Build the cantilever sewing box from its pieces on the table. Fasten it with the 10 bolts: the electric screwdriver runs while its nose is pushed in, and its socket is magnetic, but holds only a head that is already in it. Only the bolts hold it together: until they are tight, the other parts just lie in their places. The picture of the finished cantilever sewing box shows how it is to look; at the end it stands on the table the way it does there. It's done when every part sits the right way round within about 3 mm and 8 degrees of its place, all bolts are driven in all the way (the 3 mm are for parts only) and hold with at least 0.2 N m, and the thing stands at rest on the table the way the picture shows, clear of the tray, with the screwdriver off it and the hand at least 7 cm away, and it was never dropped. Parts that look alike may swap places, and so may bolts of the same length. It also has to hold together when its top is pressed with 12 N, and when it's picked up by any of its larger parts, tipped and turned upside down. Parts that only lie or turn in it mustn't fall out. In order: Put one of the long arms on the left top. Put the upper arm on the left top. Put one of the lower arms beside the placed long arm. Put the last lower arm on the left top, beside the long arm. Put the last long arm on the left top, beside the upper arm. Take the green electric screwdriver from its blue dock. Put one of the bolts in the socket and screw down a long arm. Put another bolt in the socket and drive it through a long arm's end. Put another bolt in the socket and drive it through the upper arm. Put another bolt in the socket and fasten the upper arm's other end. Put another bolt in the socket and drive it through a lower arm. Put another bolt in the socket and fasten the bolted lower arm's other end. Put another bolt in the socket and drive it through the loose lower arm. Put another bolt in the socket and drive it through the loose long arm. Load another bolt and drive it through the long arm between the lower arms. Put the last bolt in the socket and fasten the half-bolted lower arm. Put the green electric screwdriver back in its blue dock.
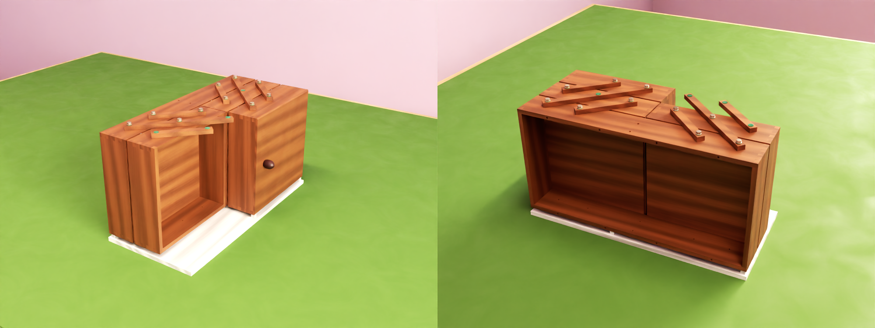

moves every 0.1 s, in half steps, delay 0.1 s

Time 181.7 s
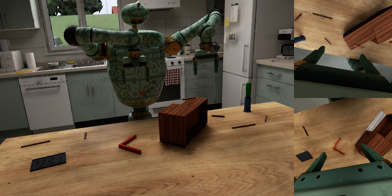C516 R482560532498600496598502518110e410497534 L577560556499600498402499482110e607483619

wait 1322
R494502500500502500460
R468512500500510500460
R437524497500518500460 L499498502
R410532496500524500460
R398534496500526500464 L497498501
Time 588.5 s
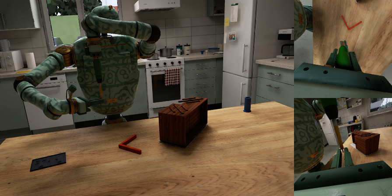C516 R441574506579510561561502421010e344551520 L441542506502600499518499402034e505501536

R463504475500500507506 L500496503
R451510469500502517500 L509488504
R451518471501502528500 L524482508
R455526479503504537500 L556486514
R464530485501506538500 L586496521
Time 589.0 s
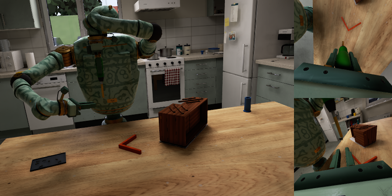C516 R431577500577521560559512420016e341547520 L444540507502600499518499402034e507500537

R468530489501506538500 L604504527
R470530487501508538500 L607506530e602516533
R468530486501508538500 L605506533
R467530488500510537500 L605508533
R466532489500512537500 L608510533
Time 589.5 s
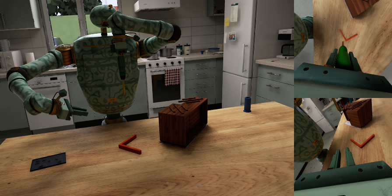C516 R422586496569546556546532417016e338540520 L470542514501600499518498402034e531502544

R467530488498512536500 L609506531
R467528488498514536500 L609506531
R467528488498514536500 L608510533
R464528488497516535500 L606510531
R467528488498516533500 L603506532
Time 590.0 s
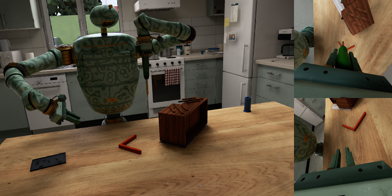C516 R413594493557567547523542412016e335535521 L498545522501600499518499402034e553505562

R465528487498518533500e494476498 L603502532
R466528485495518534500 L606502531
R466528485493520532500 L607506530
R465528487493520532500 L607508530
R464528488493520532500 L605508530
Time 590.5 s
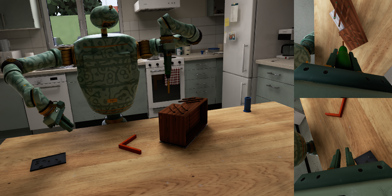C516 R404601489542583536495542409016e334530521 L526547529501600499518499402034e567508584

R465528487492520531500 L605506530
R464528485490522530500 L606506529
R464528485490524530500 L606506529
R464526485489524529500 L603512526
R464524485487524528500 L595520523
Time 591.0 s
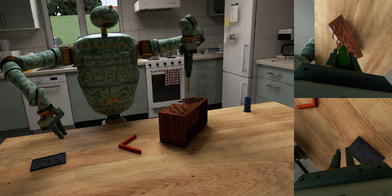C516 R394609485523595522467529410016e333527521 L552549537501600499518499402034e572514602

R464526485487524528500 L566532514
R464530485488524526500 L530540507
R466544485487522525500 L507528500
R468556486485522524500
R482556491488516516500
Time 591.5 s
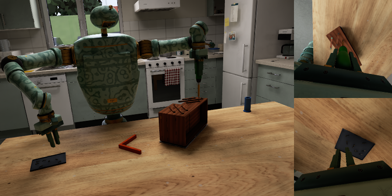C516 R385618481503600508444508418016e335526520 L564557539502600499518499402034e573518609

R492550497494508508500 L500498503
R500530500498502503500
hold
R500500503
hold
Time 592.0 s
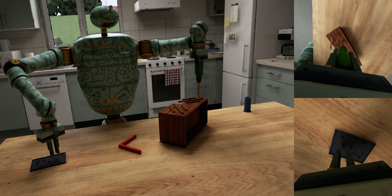C516 R384626480498600504439502421016e338531518 L564557539502600499518499402034e573518609

hold
hold
hold
hold
hold
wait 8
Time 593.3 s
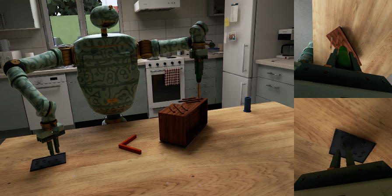C516 R384626480498600504439502421016e338531518 L564557539502600499518499402034e573518609

hold
hold
hold
hold
hold
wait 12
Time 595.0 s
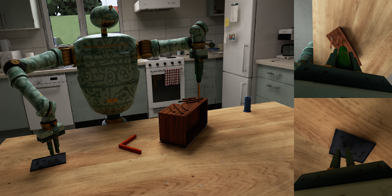C516 R384626480498600504439502421016e338531518 L564557539502600499518499402034e573518609

hold
hold
hold
hold
hold
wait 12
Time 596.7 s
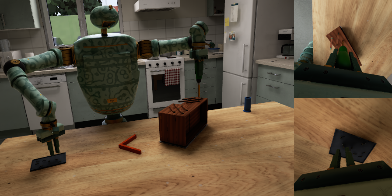C516 R384626480498600504439502421016e338531518 L564557539502600499518499402034e573518609

hold
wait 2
R500504500500502500493
R498518499500504500500 L498502499
R498530499500504500500 L497506498
R498530499 L497506500
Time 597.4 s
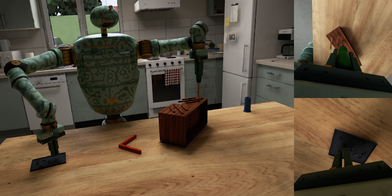C516 R383629480498600504437502422008e338532518 L564558539502600499518499402034e573518609

R499522502498502499500 L499504502
R499514502
R499510502
L499498502
hold
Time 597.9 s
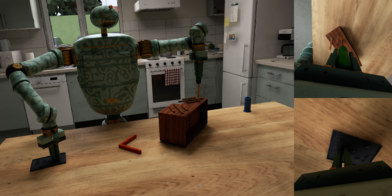C516 R383634480498600503437502423008e340535518 L563559539502600499518499402034e573519609

R498502499500500500492
hold
hold
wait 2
L500500500
hold
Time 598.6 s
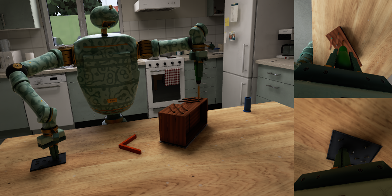C516 R383634480498600503437502423002e340535518 L563559539502600499518499402034e573519609

L500502500
hold
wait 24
R500498500 L499500502
R502478501501498498500 L497502500
R508454503502496494500e485470504 L497506500
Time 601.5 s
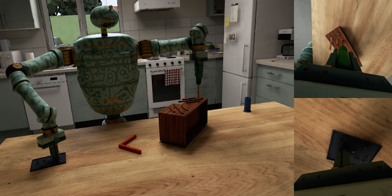C516 R383634480498600503437502423002e340535518 L564560539502600499518499402034e573519610

R518436509503490482500 L499506502
R531436515505484474500 L500506503
R539442519504480468500 L499506502
R540454520503480465500 L499510502
R541462523503482465500 L499510502
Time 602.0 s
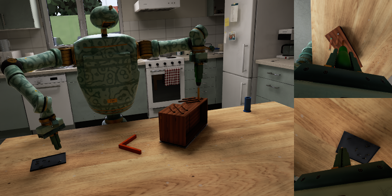C516 R389620482514599506446513417002e333529521 L563562539502600499518499402034e573520610

R539464521502482464500
R540464520501482466500
R542464521499482464500
R542462521499482464500
R539462521497484463500 L502508501
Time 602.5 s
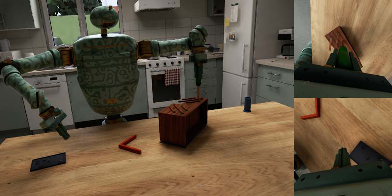C516 R400611488542590512467528410002e326531526 L563562539502600499518499402034e573520610

R537462520496484465500
R537462520495484464500
R539462519495486464500
R537462520493486462500
R539460521492488464500
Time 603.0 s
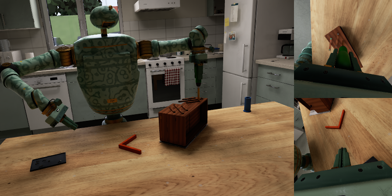C516 R410601493566573517490531405002e322536531 L563562539502600499518499402034e573520610

R539458521492488464500
R537458520492490464500
R537458520490490463500
R537458520490490463500
R537458520490492463500
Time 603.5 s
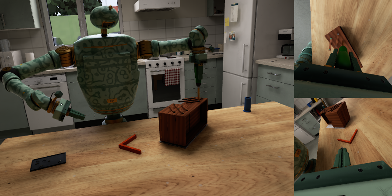C516 R420590498584550520509523403002e320542534 L563563539502600499518499402034e573520610

R536458519489494462500 L500508500
R537458520489494462500e506528505
R549456521489496464500
R561456522489498467500
R562468521492498477500
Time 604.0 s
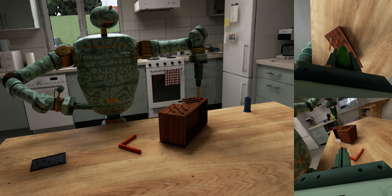C516 R431579503595522522521508402002e322549535 L563563539502600499518499402034e573520610

R552480514497498488500 L500508503
R532490507499500494500
hold
hold
hold
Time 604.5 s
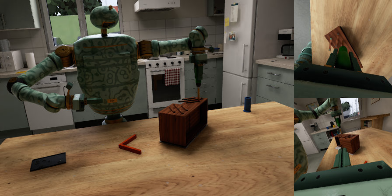C516 R442574506597511522522502402002e327555533 L563563539502600499518499402034e573520610

L500508500
hold
hold
hold
hold
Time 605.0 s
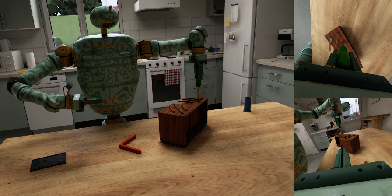C516 R441574506597511522522502402002e327555533 L563563539502600499518499402034e573520610

hold
L502508501
hold
hold
hold
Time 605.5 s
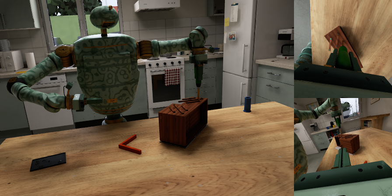C516 R441574506597511522522502402002e327555533 L563563539502600499518499402034e573520610

hold
hold
hold
hold
hold
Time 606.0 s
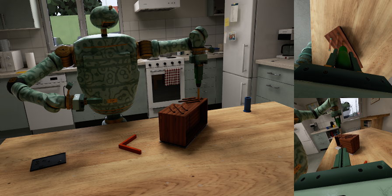C516 R441574506597511522522502402002e327555533 L563563539502600499518499402034e573520610

hold
hold
hold
hold
hold
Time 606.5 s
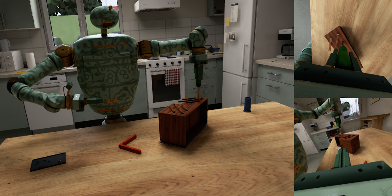C516 R441574506597511522522502402002e327555533 L563563539502600499519499402034e573520610

hold
hold
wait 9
L502502501
L502490501
L499476502
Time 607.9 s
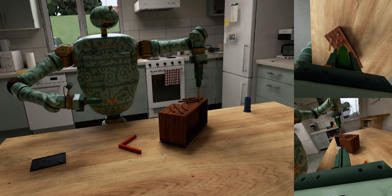C516 R441574506597511522522502402002e327555533 L563563539502600499518499402034e573520610

L496458502
L481446499
L448452486
L418462476
L403472473
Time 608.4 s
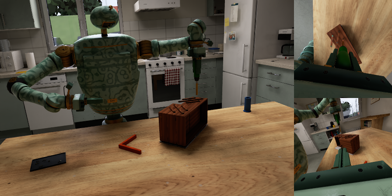C516 R442574506597511522522502402002e327555533 L559554538502600499518499402034e573517607

L400476473
L396480475e485472439
L396480475
L395480474
L396482473
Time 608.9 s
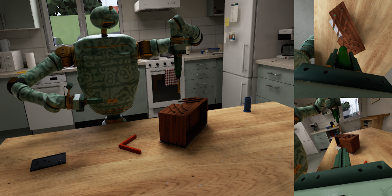C516 R442574506597511522522502402002e327555533 L533548531502600499518499402034e569510591

L394482471
L395480470
L395478470
L397480471
L397482471
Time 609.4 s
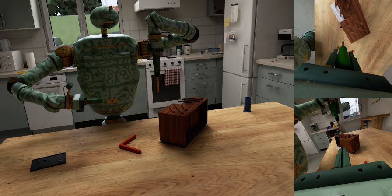C516 R442574506597511522522502402002e327555533 L506543523502600500518499402034e559505570

L396484473
L393484473
L395486474
R499498502 L396488475
L395490474
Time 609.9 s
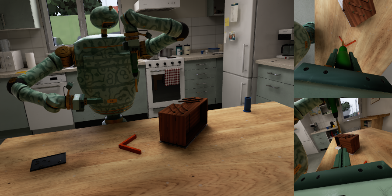C516 R442574506597511522522502402002e327555533 L480539516502600500518499402034e540500551

L396488473
L396488473
L396492475e405498464
Re501496498 L405496477
L424500481
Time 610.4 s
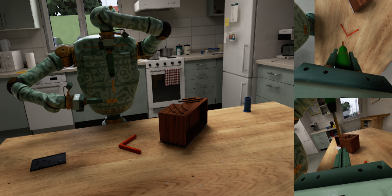C516 R441574506597511522522502402002e327554533 L453537509502600500518499402034e516497540

L446506485
L473498490
hold
hold
L502498501499500502500
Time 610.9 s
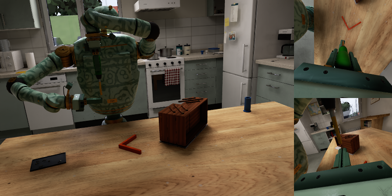C516 R441574506597511522522502402002e327554533 L441538506502600499518499402034e504498537

L500498500
hold
hold
hold
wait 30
L500502503
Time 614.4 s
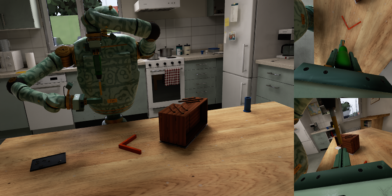C516 R441574506597511522522502402002e327554533 L441538506501600499518499402034e505498537

L500510503
L500514503
L500514503
L499510502
L500508500
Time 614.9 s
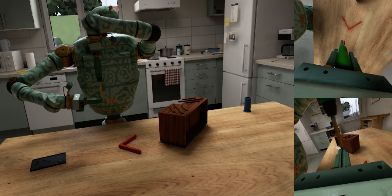C516 R441574506597511522522502402002e327554533 L441541506501600499518499402034e505500536

L500508500
L500510500
L500510500
hold
L500504503
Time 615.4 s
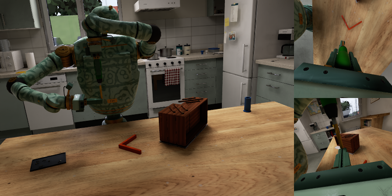C516 R441575506597512522522502402002e327554533 L441543506501600499518499402034e505501536

L500496503
L500494503
L499496502
hold
hold
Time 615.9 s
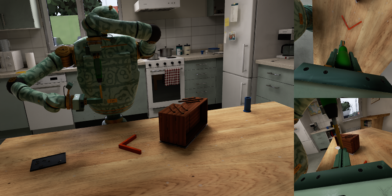C516 R441574506597511522522502402002e327554533 L441542506501600499518499402034e505501536

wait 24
R502498501500500500515
R502498501500500500508
hold
R499500502
R488500499
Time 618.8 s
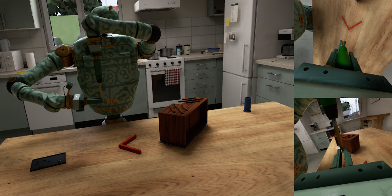C516 R442574506597512522522502402009e327554532 L441542506501600499518499402034e505501536

R463500493503500502500
R445506487507500510506 L505494504
R441514486515502521500 L514486505
R447522484521504528500 L536484509
R457526483522506531500 L565492516
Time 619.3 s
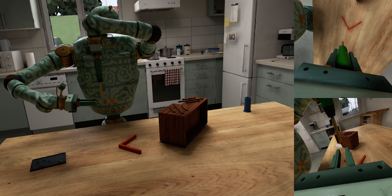C516 R432576504596517522521509403015e322550535 L442541506501600499518499402034e506501537

R465528484521506533500 L589504524
R467530483522508534500 L601508528
R467530483522510534500 L605508530
R468530483521512533500 L603508532
R468528486519512531500 L602508533
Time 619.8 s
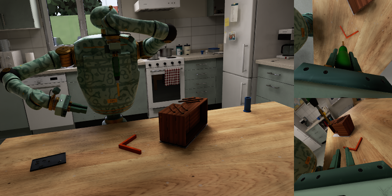C516 R422583499589540521508533406015e319541535 L464542512501600498518498402034e528502543

R466528485519514531500 L603506532
R466528485519514531500 L603504532
R466528485518516533500 L603506532
R466528485516516532500 L603508532
R467528483516518532500 L603506529
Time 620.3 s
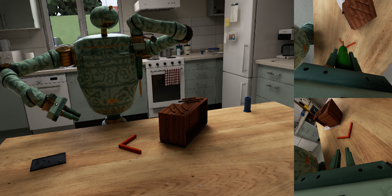C516 R413591495577560519484548414015e319536534 L490544520501600498518498402034e550504559

R466528485516520532500e508476489 L603506529
R465528484515520531500 L603506532
R465526484513520530500 L603506532
R466526485512522531500 L605506530
R466526482512524531500 L604508527
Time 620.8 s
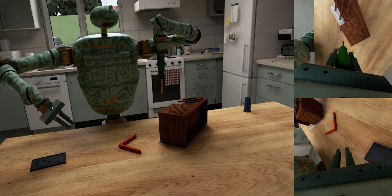C516 R404599491562577517457551426015e321531531 L517547528501600498518498402034e565507580

R465526484510524530500 L603510526
R462526484509524529500 L600512527
R464524485507524530500 L591518525
R464524485507526530500 L572528521
R464526485506526529500 L540538513
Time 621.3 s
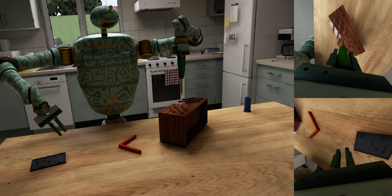C516 R394605486542590513429542443015e323527528 L543550534501600498518498402034e571513599

R462526484504528528500 L514534505
R461524481501528528500 L500518503
R463524483501528528500e520486483
R462526484500528530500
R464534485499528529500
